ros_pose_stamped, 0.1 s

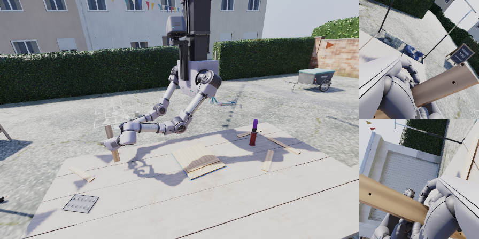R 669 38 184, 11 94 32, 97 -4 -23, 19, tips 14 24 108, 23 70 109, 5 45 62, -12 43 56, -28 40 51. L 667 17 201, -8 -93 -35, -97 0 23, 30, tips 15 -15 109, 24 -77 109, 5 -43 72, -11 -41 64, -27 -38 57. Base. Camera 674 1040 734, -40 -82 -41, -89 46 -5
right_pose: {position: {x: 0.6685, y: 0.0377, z: 0.1837}, orientation: {x: -0.479, y: -0.330, z: -0.537, w: 0.611}}
right_gripper: {position: 0.0189}
right_thumb: {thumb_x: 0.0145, thumb_y: 0.0235, thumb_z: 0.1081}
right_index: {index_x: 0.0230, index_y: 0.0701, index_z: 0.1091}
right_middle: {middle_x: 0.0050, middle_y: 0.0448, middle_z: 0.0625}
right_ring: {ring_x: -0.0118, ring_y: 0.0428, ring_z: 0.0559}
right_little: {little_x: -0.0277, little_y: 0.0400, little_z: 0.0508}
left_pose: {position: {x: 0.6671, y: 0.0168, z: 0.2008}, orientation: {x: 0.624, y: -0.534, z: 0.331, w: 0.465}}
left_gripper: {position: 0.0297}
left_thumb: {thumb_x: 0.0152, thumb_y: -0.0154, thumb_z: 0.1086}
left_index: {index_x: 0.0237, index_y: -0.0771, index_z: 0.1094}
left_middle: {middle_x: 0.0050, middle_y: -0.0432, middle_z: 0.0722}
left_ring: {ring_x: -0.0114, ring_y: -0.0408, ring_z: 0.0637}
left_little: {little_x: -0.0272, little_y: -0.0383, little_z: 0.0575}
base: {forward: 0.0000, left: 0.0000, turn_left: 0.000}

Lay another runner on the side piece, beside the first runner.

right_gripper: {position: 0.0039}
right_thumb: {thumb_x: 0.0165, thumb_y: 0.0335, thumb_z: 0.1049}
right_index: {index_x: 0.0221, index_y: 0.0609, index_z: 0.1058}
right_middle: {middle_x: 0.0050, middle_y: 0.0448, middle_z: 0.0632}
right_ring: {ring_x: -0.0117, ring_y: 0.0431, ring_z: 0.0565}
right_little: {little_x: -0.0275, little_y: 0.0403, little_z: 0.0514}
left_pose: {position: {x: 0.6673, y: 0.0178, z: 0.2008}, orientation: {x: 0.624, y: -0.534, z: 0.331, w: 0.465}}
left_gripper: {position: 0.0302}
left_thumb: {thumb_x: 0.0153, thumb_y: -0.0160, thumb_z: 0.1086}
left_index: {index_x: 0.0233, index_y: -0.0772, index_z: 0.1093}
left_middle: {middle_x: 0.0050, middle_y: -0.0436, middle_z: 0.0742}
left_ring: {ring_x: -0.0115, ring_y: -0.0402, ring_z: 0.0655}
left_little: {little_x: -0.0274, little_y: -0.0377, little_z: 0.0597}
base: {forward: -0.0002, left: 0.0001, turn_left: 0.000}
